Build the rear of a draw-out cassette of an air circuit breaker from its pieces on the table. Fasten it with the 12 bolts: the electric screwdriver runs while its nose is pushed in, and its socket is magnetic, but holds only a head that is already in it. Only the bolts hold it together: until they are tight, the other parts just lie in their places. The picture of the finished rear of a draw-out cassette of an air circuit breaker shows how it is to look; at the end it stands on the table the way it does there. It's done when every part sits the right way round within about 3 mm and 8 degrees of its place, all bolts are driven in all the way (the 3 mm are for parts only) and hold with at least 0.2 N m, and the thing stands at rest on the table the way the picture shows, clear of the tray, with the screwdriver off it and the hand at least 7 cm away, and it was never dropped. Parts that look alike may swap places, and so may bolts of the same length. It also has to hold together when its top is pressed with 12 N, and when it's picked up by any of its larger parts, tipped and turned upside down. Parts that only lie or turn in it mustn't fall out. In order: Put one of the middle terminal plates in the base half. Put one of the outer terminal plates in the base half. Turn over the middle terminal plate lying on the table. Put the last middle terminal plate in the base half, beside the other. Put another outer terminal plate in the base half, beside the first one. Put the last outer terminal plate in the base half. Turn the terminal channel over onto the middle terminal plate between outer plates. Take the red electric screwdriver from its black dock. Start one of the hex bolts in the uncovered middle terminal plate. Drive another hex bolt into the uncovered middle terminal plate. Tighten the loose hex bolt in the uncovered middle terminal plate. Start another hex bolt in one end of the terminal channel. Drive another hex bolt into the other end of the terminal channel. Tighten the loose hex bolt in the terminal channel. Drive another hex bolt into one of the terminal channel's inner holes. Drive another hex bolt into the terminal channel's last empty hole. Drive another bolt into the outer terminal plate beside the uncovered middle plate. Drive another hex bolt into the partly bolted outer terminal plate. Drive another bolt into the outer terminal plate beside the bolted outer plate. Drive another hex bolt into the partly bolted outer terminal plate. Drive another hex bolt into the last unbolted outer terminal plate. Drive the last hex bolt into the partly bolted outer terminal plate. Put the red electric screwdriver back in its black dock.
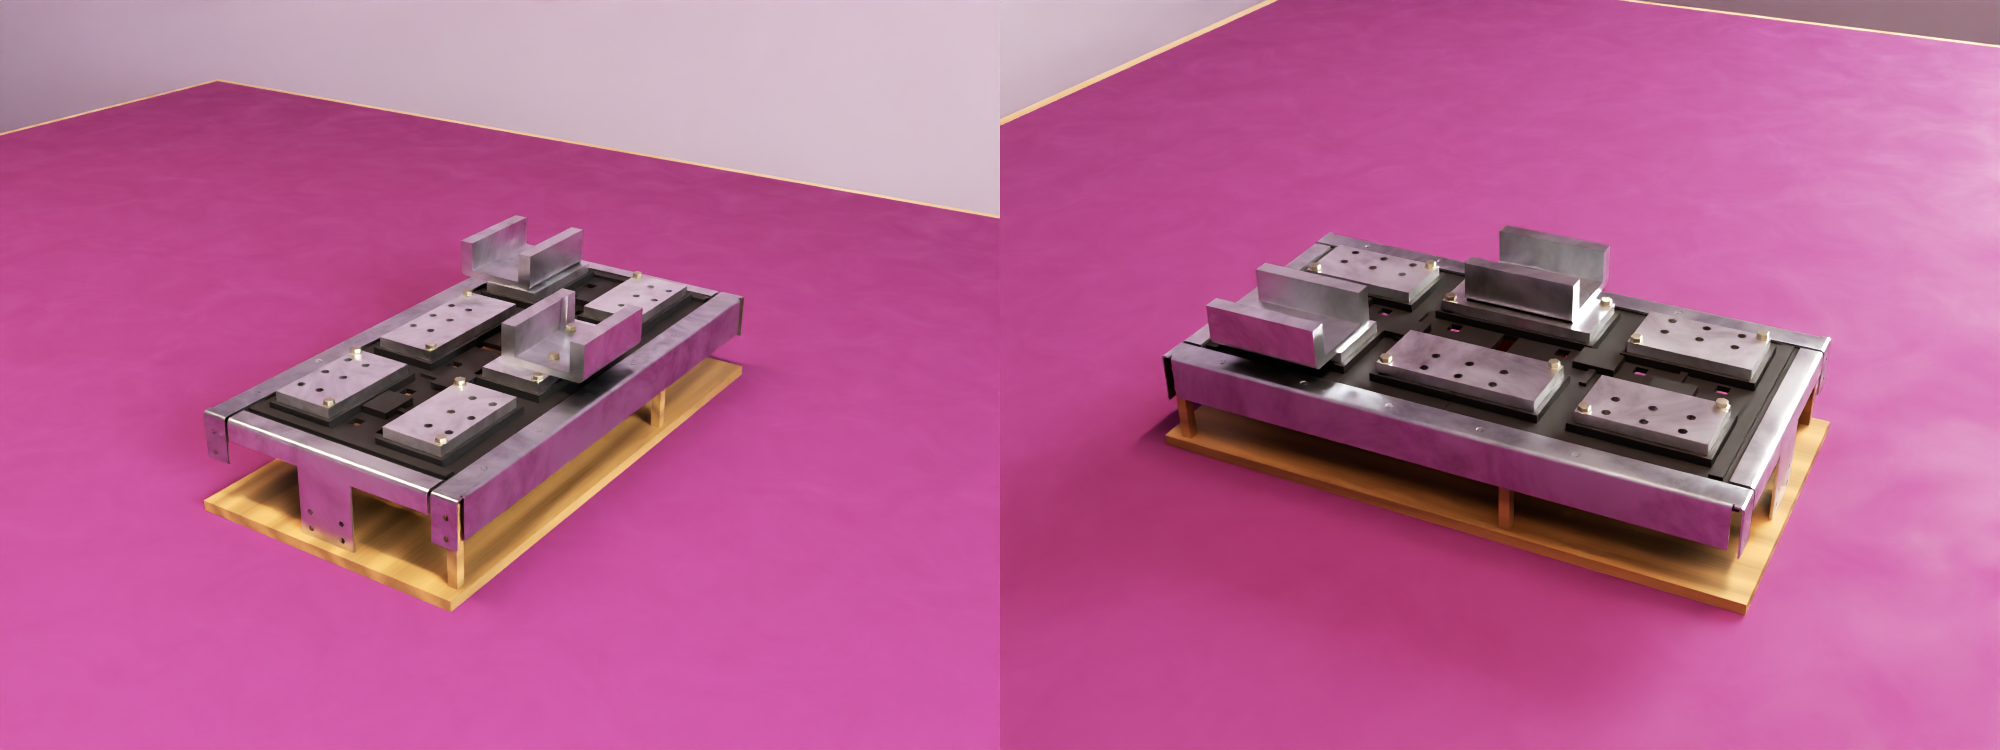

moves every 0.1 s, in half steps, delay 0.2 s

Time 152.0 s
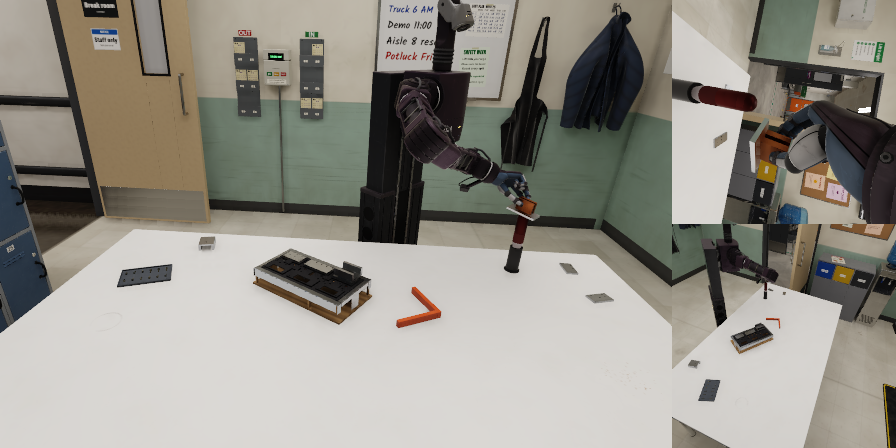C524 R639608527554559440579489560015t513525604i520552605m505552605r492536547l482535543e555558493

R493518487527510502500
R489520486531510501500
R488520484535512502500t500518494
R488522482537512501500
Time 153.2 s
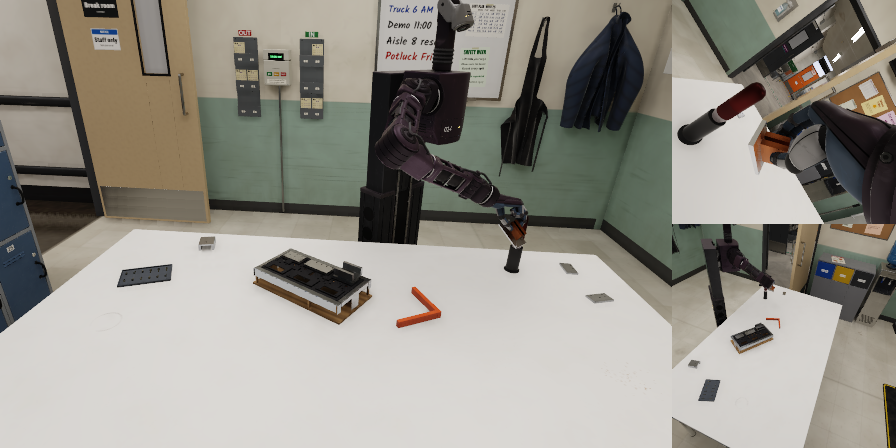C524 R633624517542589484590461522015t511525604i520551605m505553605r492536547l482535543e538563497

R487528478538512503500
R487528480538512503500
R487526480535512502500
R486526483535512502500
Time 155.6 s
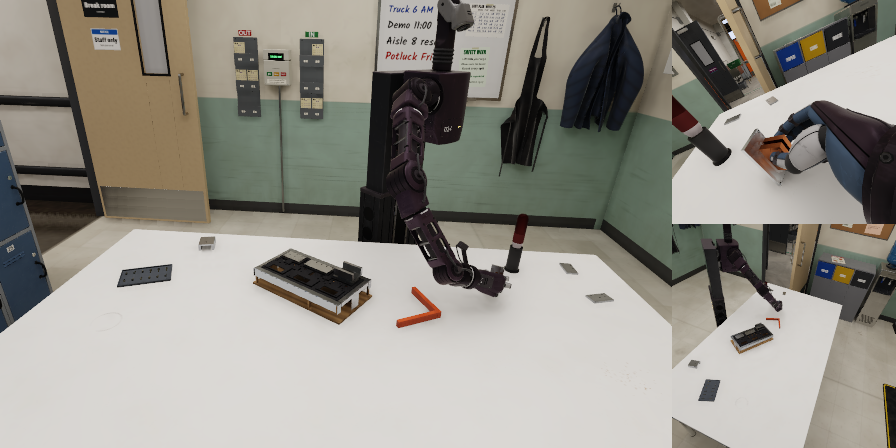C524 R619658497551546573582499443015t512525604i520552605m504552604r492536547l482535543e548589508

Rt501520493i498489496m500492497
Rt500521492
Rt500523491i498488496m500491496
hold
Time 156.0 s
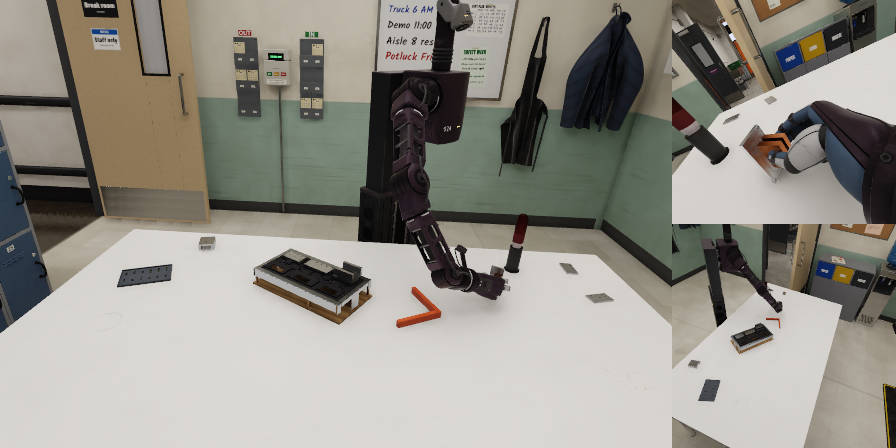C524 R618660496551545573582499443014t515525604i520552605m505552604r492536547l482535543e551591510

Rt499523491
hold
Rt499522492
hold
Rt499521492i497489496m500492497
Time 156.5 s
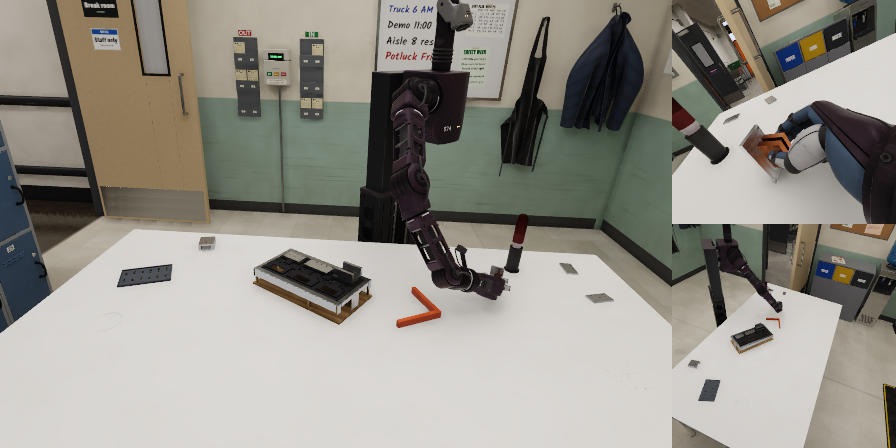C524 R619660496551545573582499443014t515525604i520552605m506552604r492536547l482535543e551591510

Rt498521492
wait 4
R506506507
R506506509t498521492
R509506512
R511506514
R511506514t497521492
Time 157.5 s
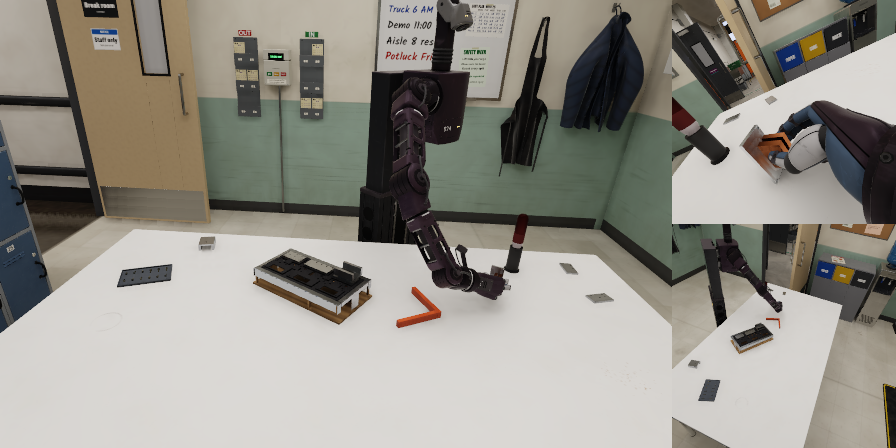C524 R619660497551545573582499443014t514525604i519552605m506552604r492536547l482535543e551591510

hold
hold
hold
hold
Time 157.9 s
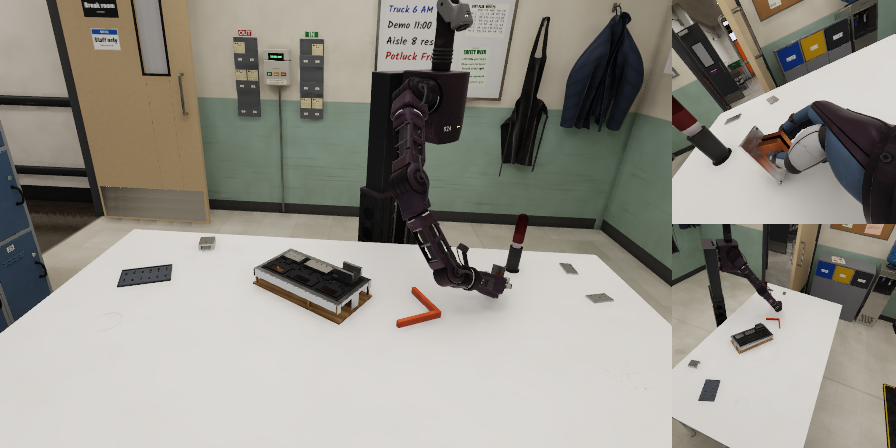C524 R620659498551545573582499443014t514525604i519552605m506552604r492536547l482535543e551591509

hold
R503508505
R503510505
R506514507
R506518507t497521492
R503518505
R503516503
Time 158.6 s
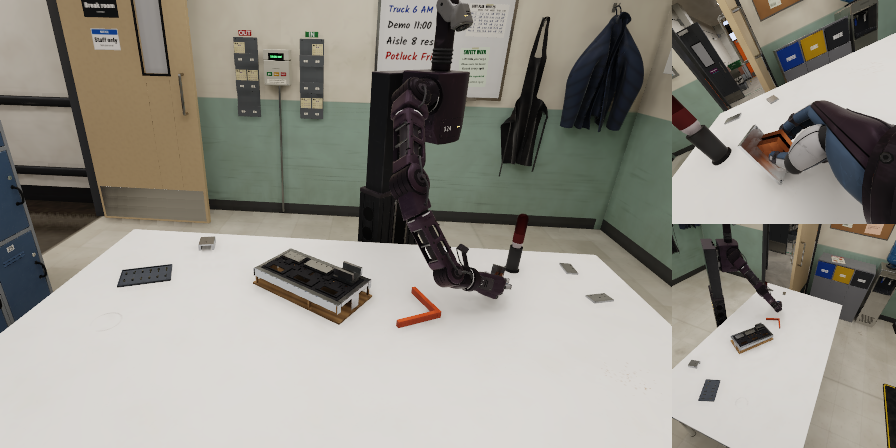C524 R620660498551545573582499443014t513525604i519552605m506552604r492536547l482535543e551591510

R503516503i499490497
R505518503
R507516504
R505516505
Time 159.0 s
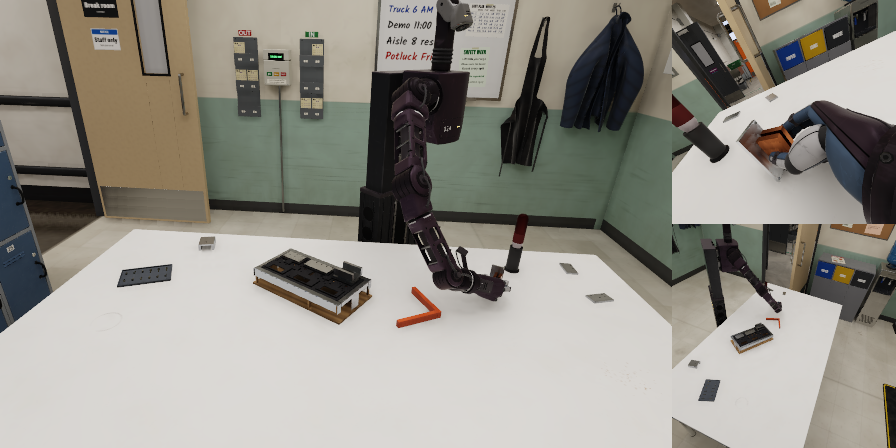C524 R620662498551545573582499443014t512525604i519552605m506552604r492536547l482535543e553593511

R505516505i499491497
R505514505t498521493
Rt499520493m499493498
hold
